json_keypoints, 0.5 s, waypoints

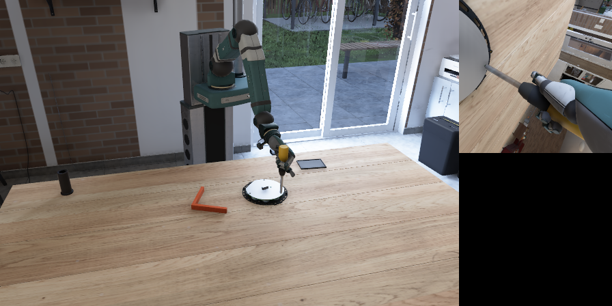R 716 -159 138, 55 -71 -43, 73 66 -16, 0, tips 65 96 79, 22 32 71, 4 29 68. Base. Camera 1623 -928 803, -76 47 -45, 53 85 -1
{"arm": {"points": [649.8, -73.6, 189.4, 708.7, -165.9, 139.2, 723.4, -152.7, 136.0], "thumb": [64.6, 96.2, 78.7], "index": [21.9, 31.8, 71.4], "middle": [4.4, 29.0, 68.4]}, "base": [0.0, 0.0, 0.000]}

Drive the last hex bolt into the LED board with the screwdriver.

{"arm": {"points": [652.2, -77.7, 183.8, 711.0, -169.7, 133.1, 725.7, -156.5, 130.1], "thumb": [64.6, 95.6, 79.6], "index": [21.8, 33.6, 63.7], "middle": [5.4, 34.5, 57.8]}, "base": [-0.1, 0.0, -0.001]}
